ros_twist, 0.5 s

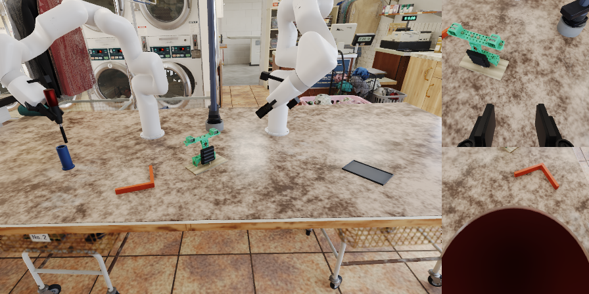R 377 -591 241, 7 66 -74, 99 -11 0, 30. L 385 207 231, -35 -61 -71, -86 50 0, 45. Camera 1271 55 525, -89 -2 -45, 0 100 -3

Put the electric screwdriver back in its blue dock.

right_twist: {linear: {x: 0.003, y: -0.041, z: -0.116}, angular: {x: 0.01, y: 0.01, z: -0.02}}
right_gripper: {position: 0.000}
left_twist: {linear: {x: 0.000, y: 0.000, z: 0.000}, angular: {x: 0.00, y: 0.00, z: 0.00}}
left_gripper: {position: 0.045}
